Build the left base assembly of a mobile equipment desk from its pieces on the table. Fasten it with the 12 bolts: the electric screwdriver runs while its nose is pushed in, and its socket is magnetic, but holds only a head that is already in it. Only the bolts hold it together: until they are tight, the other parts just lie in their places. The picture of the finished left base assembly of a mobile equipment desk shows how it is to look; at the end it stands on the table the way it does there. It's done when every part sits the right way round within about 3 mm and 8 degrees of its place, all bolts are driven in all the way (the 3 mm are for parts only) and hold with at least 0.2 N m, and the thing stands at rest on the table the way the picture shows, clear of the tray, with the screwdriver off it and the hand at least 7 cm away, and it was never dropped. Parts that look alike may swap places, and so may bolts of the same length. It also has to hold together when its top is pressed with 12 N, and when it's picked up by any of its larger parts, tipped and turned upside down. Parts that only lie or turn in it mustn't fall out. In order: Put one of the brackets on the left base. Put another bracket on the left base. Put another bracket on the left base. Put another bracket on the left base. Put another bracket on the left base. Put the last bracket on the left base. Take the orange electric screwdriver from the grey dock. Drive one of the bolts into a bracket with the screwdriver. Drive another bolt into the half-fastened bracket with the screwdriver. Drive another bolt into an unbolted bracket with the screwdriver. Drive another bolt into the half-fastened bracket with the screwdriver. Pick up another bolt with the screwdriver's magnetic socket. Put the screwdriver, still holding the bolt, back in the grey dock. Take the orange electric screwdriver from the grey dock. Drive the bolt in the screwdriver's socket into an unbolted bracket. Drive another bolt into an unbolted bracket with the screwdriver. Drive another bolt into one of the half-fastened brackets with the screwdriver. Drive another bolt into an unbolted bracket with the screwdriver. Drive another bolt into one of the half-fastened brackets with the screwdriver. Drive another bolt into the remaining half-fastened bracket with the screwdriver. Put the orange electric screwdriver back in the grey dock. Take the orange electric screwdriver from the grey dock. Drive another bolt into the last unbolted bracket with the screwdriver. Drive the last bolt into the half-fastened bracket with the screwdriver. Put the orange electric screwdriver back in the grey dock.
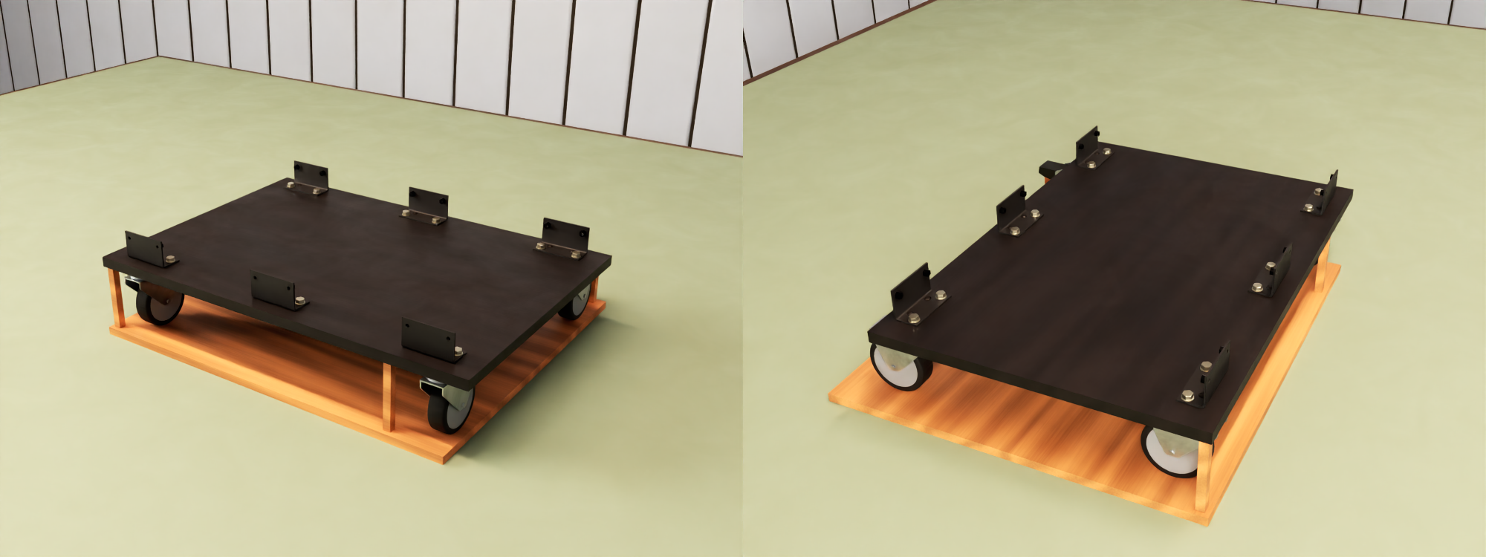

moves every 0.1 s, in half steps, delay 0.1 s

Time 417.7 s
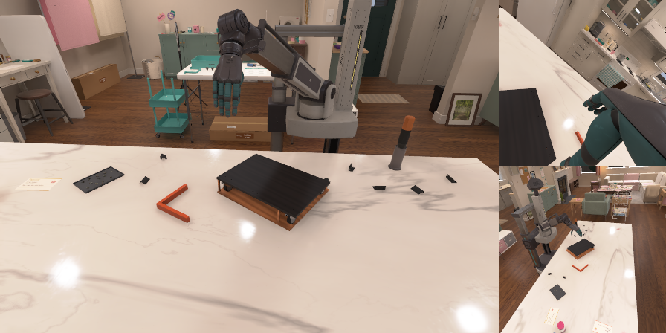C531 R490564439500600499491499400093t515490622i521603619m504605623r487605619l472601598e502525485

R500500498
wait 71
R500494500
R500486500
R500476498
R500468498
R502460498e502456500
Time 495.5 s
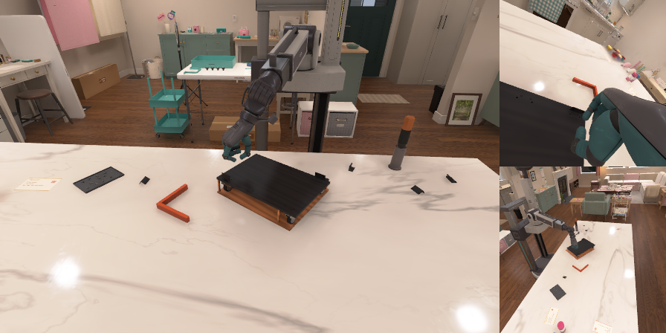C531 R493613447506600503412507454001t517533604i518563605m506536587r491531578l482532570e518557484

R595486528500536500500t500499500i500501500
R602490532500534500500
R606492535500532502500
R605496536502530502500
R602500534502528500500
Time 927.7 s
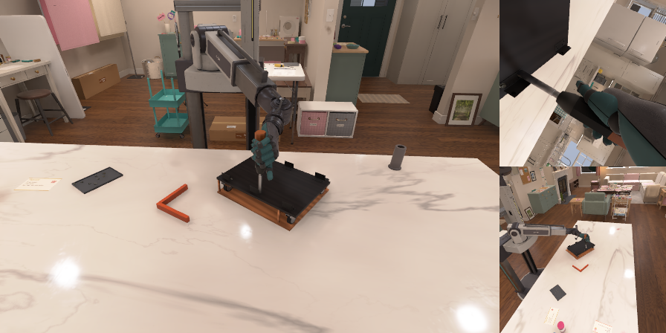C531 R498594411416528453550505414000t566596579i521541586m505532579r489531574l472538572e514569479

hold
hold
hold
hold
R497504497
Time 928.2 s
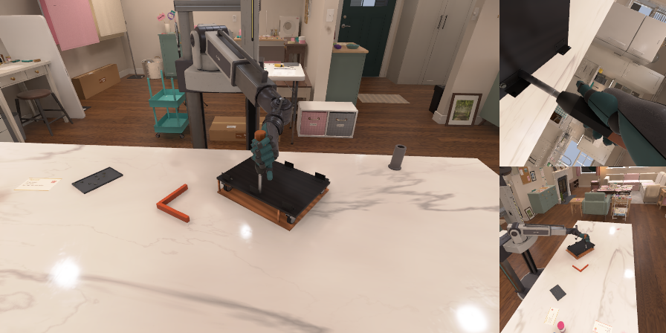C531 R498594411416528454550505413000t565596579i521541586m505532579r489531574l472538572e514569479

R497498497
R497492497
R497486497
R498482498
R498478500
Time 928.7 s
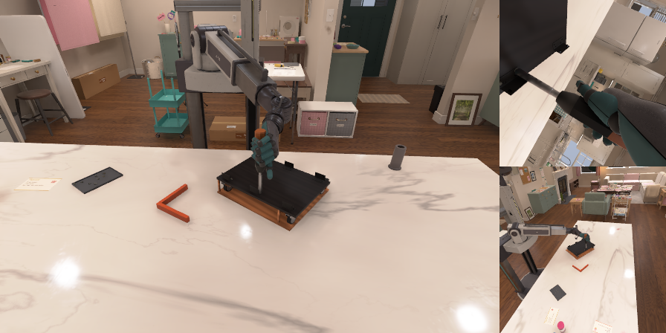C531 R498592410416528454550505413000t566595579i521540586m505532579r489531574l472538572e514567479

R497484503
R494490508
R485494516
R478496519
R477502517
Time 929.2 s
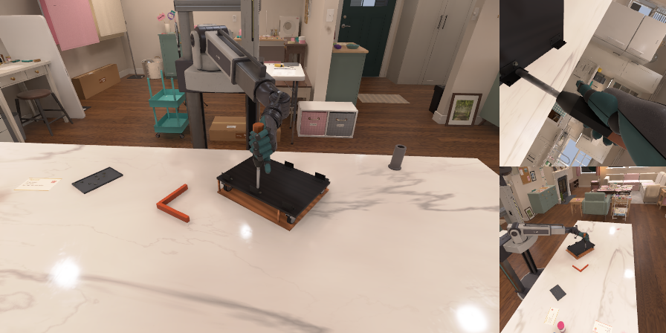C531 R496589413416527453550505413000t566595579i521540586m505532579r489531574l472538572e512565481

R482506512
R489504505
hold
hold
hold
hold
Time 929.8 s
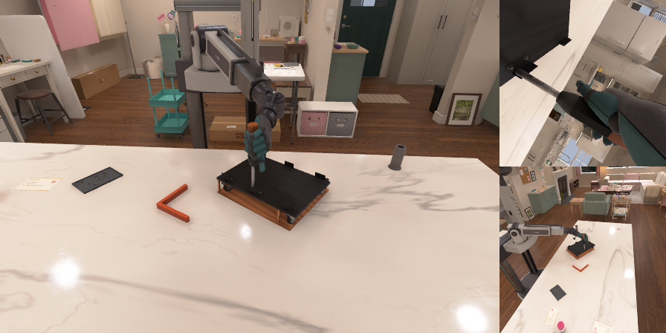C531 R493590415416527453550505413000t566595579i521540586m505532579r489531574l472538572e509565484

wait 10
R498502502
R497508503
R497510503
R498510500
R498508500
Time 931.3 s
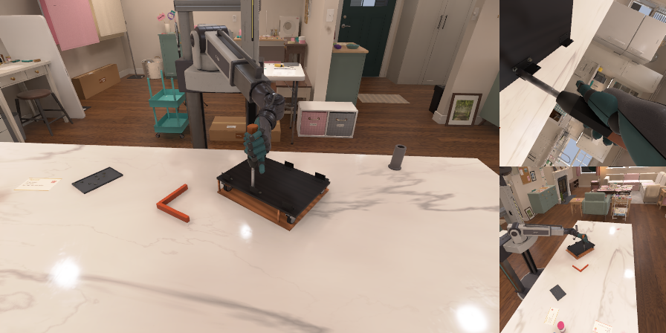C531 R493591415416527453549505413000t566595579i521540586m505532579r489531574l472538572e509566484

R496508499
R496508499
R498508498
R497508497
R495508497
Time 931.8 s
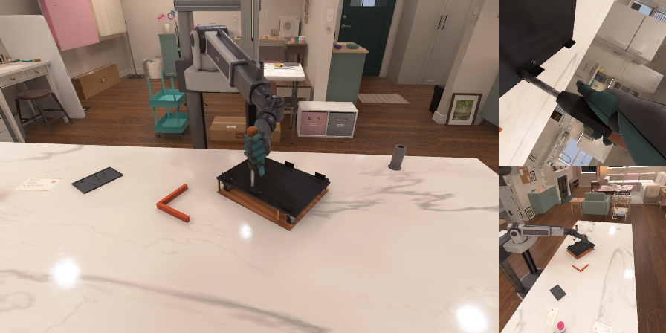C531 R492593415416528454550505413000t565596579i521540586m505532579r489531574l472538572e509568484

R496508499
hold
R496506499
R496506499
hold
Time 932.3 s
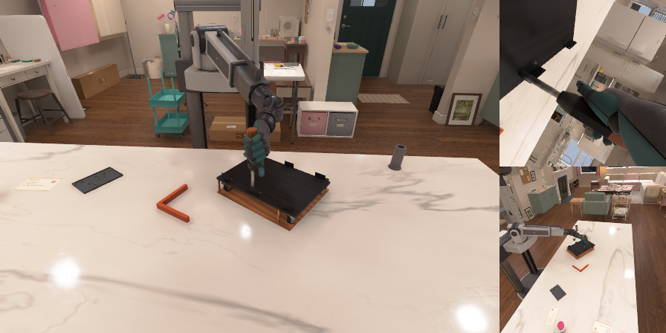C531 R492594415416528453550505413000t565596579i521541586m505532579r489531574l472538572e508568484

hold
hold
hold
hold
R498506498
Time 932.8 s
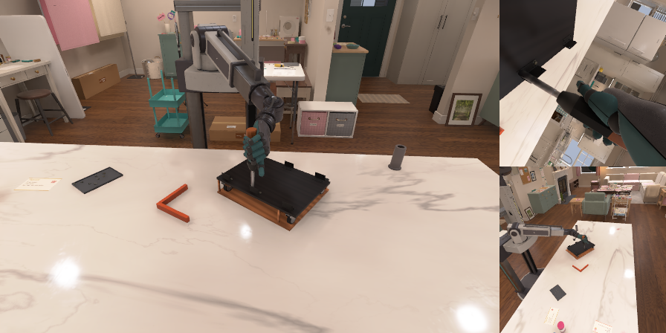C531 R492594415416528454550505413000t565596579i521541586m505532579r489531574l472538572e508568484

hold
hold
hold
hold
hold
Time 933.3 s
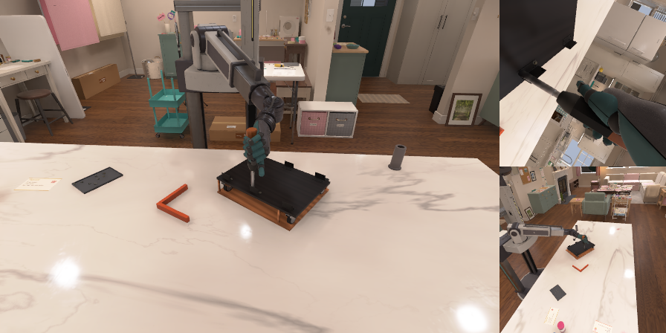C531 R492594415416528454550505413000t565596579i521541586m505532579r489531574l472538572e509568484

hold
hold
hold
hold
hold
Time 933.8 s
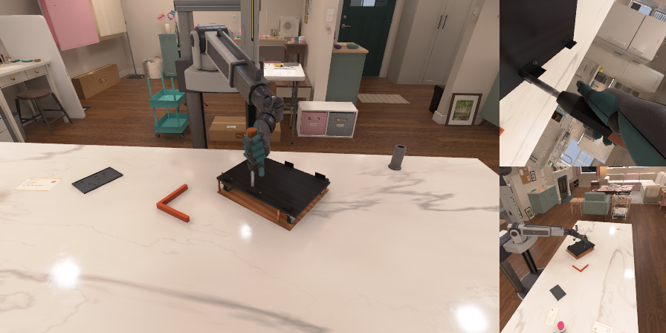C531 R492594415416528454550505413000t565596579i521541586m505532579r489531574l472538572e509568484

hold
hold
hold
hold
hold
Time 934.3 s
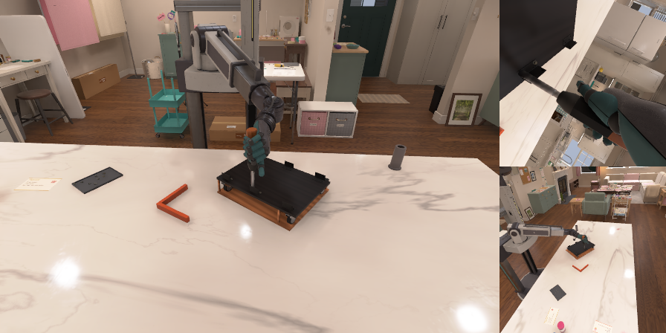C531 R492594415416528454550505413000t565596579i521541586m505532579r489531574l472538572e509568484

hold
hold
hold
hold
hold
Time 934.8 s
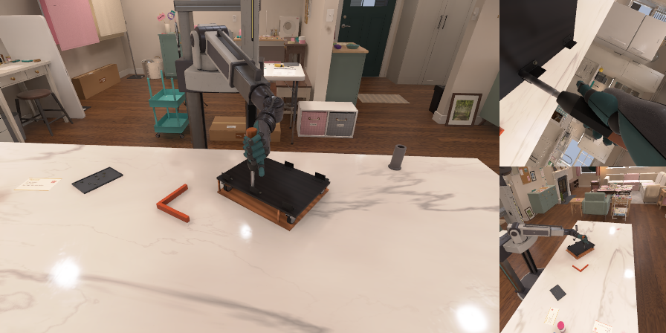C531 R492594415416528454550505413000t565596579i521541586m505532579r489531574l472538572e509568484

hold
hold
hold
hold
hold
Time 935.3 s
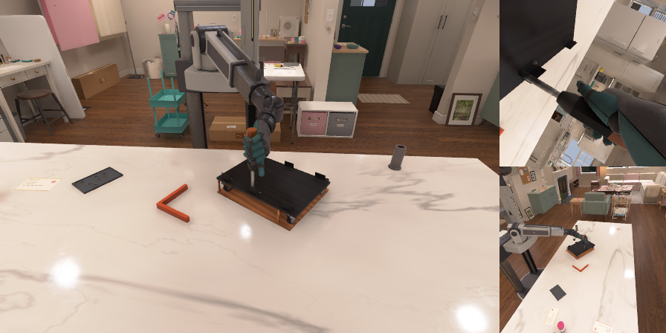C531 R492594415416528454550505413000t565596579i521541586m505532579r489531574l472538572e509568484

hold
hold
hold
hold
hold
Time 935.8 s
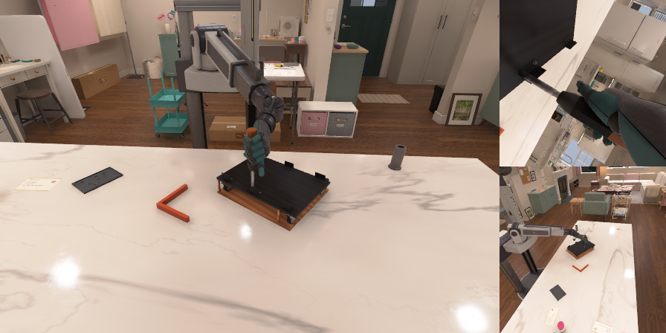C531 R492594415416528454550505413000t565596579i521541586m505532579r489531574l472538572e509568484

hold
hold
hold
hold
hold
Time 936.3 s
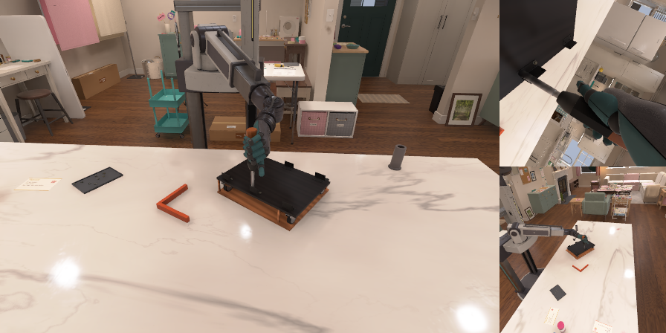C531 R492594415416528454550505413000t565596579i521541586m505532579r489531574l472538572e509568484

hold
hold
hold
hold
hold
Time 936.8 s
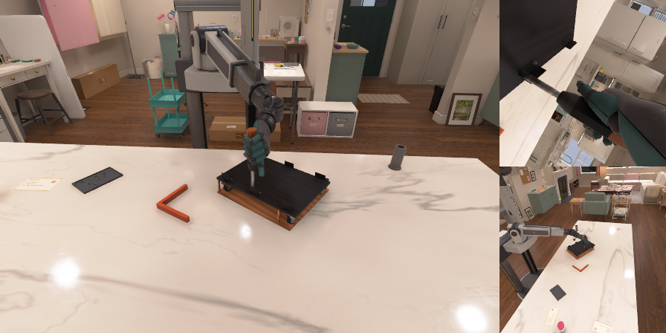C531 R492594415416528454550505413000t565596579i521541586m505532579r489531574l472538572e509568484

hold
hold
hold
hold
hold
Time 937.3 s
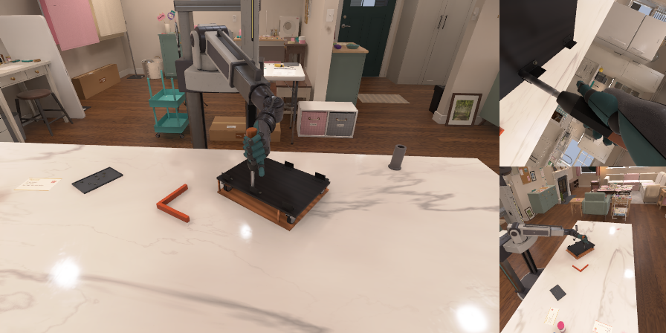C531 R492594415416528454550505413000t565596579i521541586m505532579r489531574l472538572e509568484

hold
hold
hold
hold
hold
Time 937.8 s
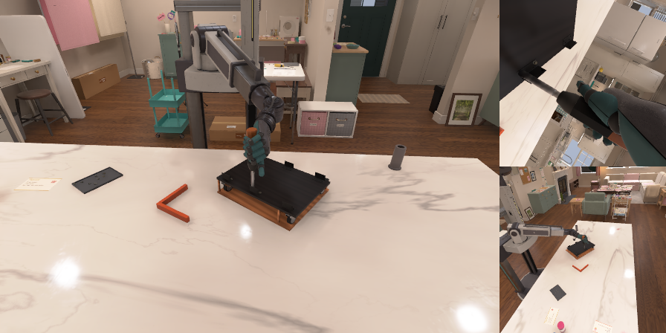C531 R492594415416528454550505413000t565596579i521541586m505532579r489531574l472538572e509568484

hold
hold
hold
hold
hold
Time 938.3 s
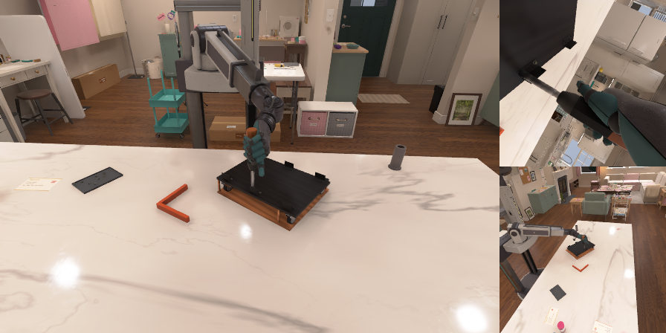C531 R492594415416528454550505413000t565596579i521541586m505532579r489531574l472538572e509568484

hold
hold
hold
hold
R498502498
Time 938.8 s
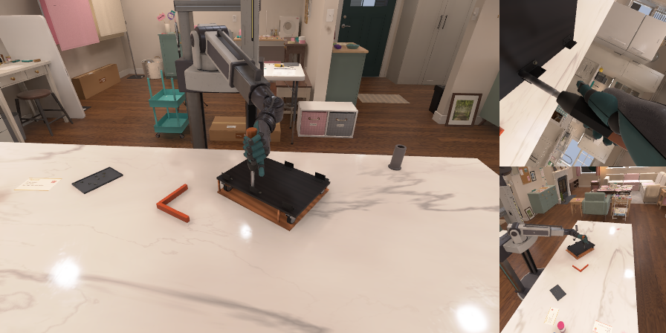C531 R492594415416528454550505413000t565596579i521541586m505532579r489531574l472538572e509568484

R498496498
R496486499
R496474499
R495458497
R497448497
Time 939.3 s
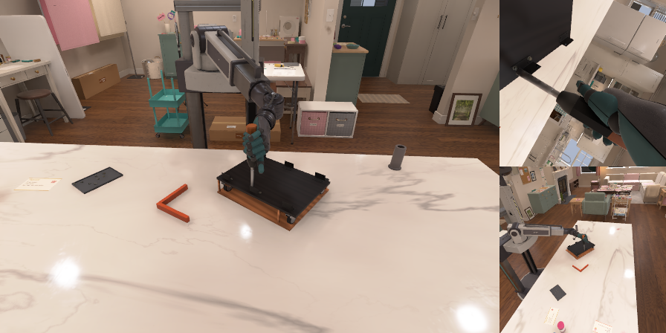C531 R492590415416528454550505413000t566596579i521541586m505532579r489531574l472538572e508566484

R500452498
R500464500
R500480500
R498492498
hold
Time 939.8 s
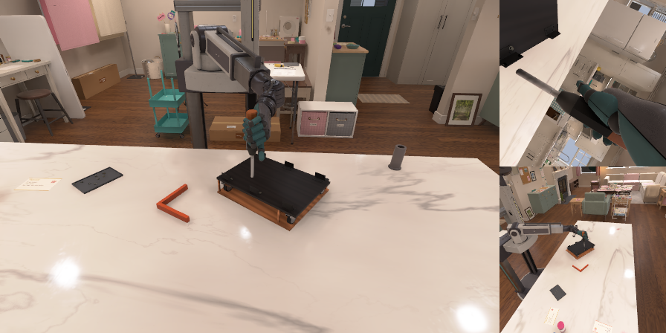C531 R492581415416527454550505413000t566596579i521541586m505532579r489531574l472538572e508558484

hold
hold
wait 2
B500493500
B500480500
B500465500
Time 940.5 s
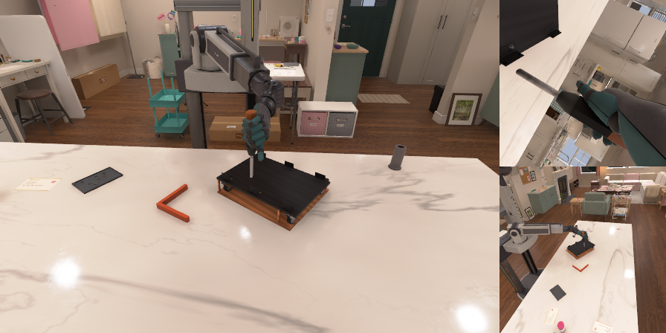C531 R491581415416527453549505413000t566596579i521541586m505532579r489531574l472538572e507558484

B500453500
R496498501 B500446500
B500444500
B500445501
B500452501
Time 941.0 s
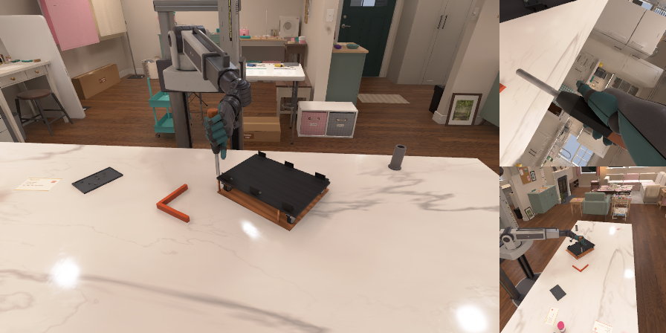C531 R463580418416527453550505413000t566596579i521541586m505532579r489531574l472538572e482557487

B500462500
B500476500
hold
hold
hold
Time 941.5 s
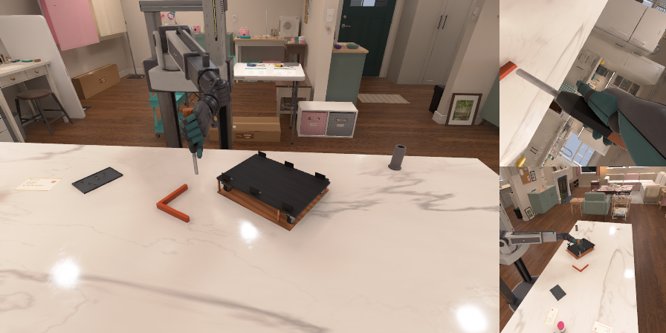C531 R449581419416527453550505413000t566596579i521541586m505532579r489531574l472538572e466558488

hold
hold
R496498499
hold
hold
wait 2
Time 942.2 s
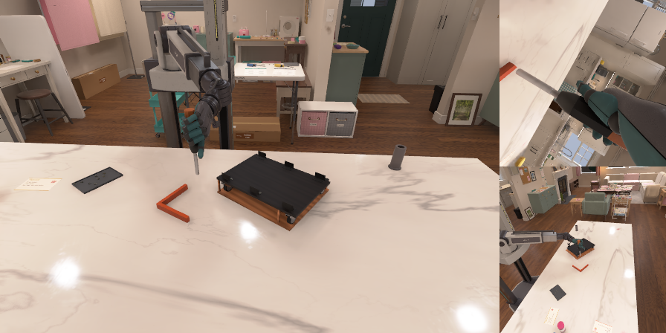C531 R450581419416527453550505413000t566596579i521541586m505532579r489531574l472538572e466558488

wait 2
R488496501502500498500
R473494500503500497500
R448500496512500489500
R419506488522500481500
R402514485526498478500
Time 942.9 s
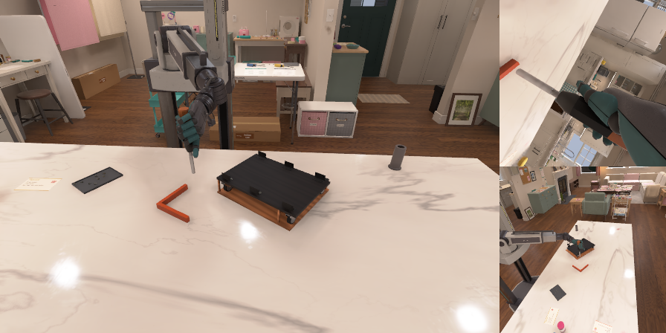C531 R442581418417534455550508414000t566596579i521541586m505532579r489531574l472538572e456553486

R396520487526498478500
R392524494524500480500
R391522498522500481500
R392524502522500481500
R394526502520500481500
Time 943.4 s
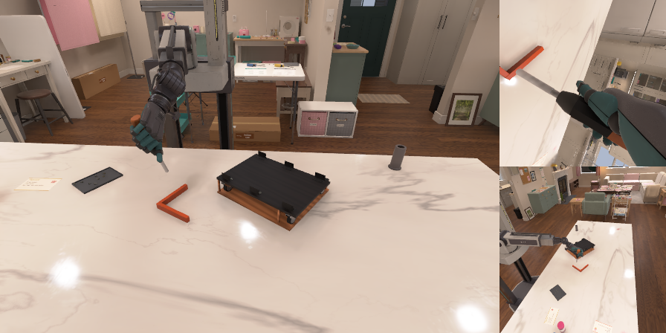C531 R416587416425555464553517417000t566596579i521541586m505532579r489531574l472538572e433549481

R393532500521500483500
R397534499521500483500
R398536501519500483500
R398538503519500483500
R401540506519500483500
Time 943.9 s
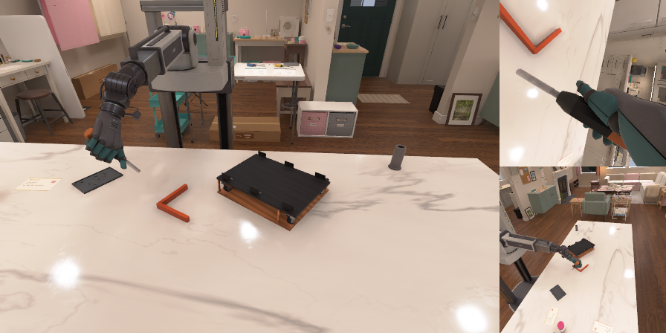C531 R388597417434571475556524420000t566596579i521541586m505532579r489531574l472538572e405549474

R403542506519500483500
R407544507521500483500
R409546506521500483500
R409550506521500483500
R409554506523500483500
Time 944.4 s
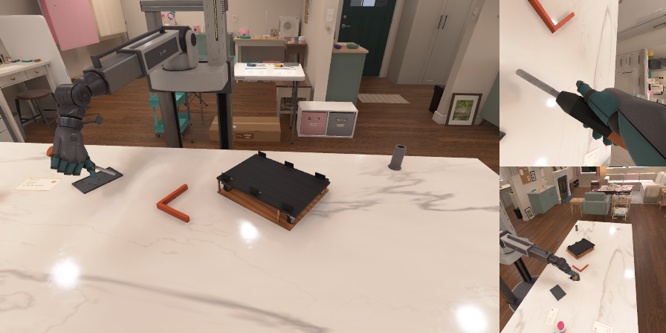C531 R362610419446584489560529425000t566596579i521541586m505532579r489531574l472538572e377554467

R411556506523500483500
R417558507524500480500
R426562507524500480500
R440562506525500482500
R454552506517500486500
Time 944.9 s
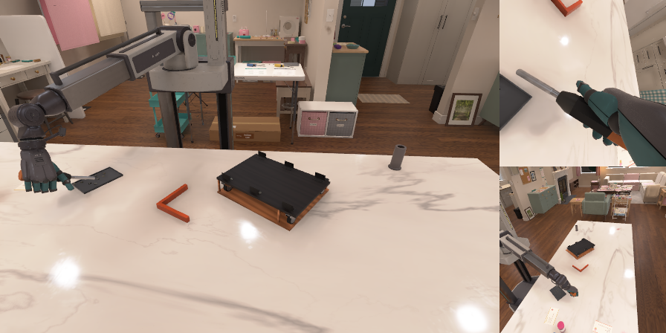C531 R340626422461592508566533433000t566596579i521541586m505532579r489531574l472538572e349565456

R468536505510500491500
R482520504
R490510502
R496502501
hold
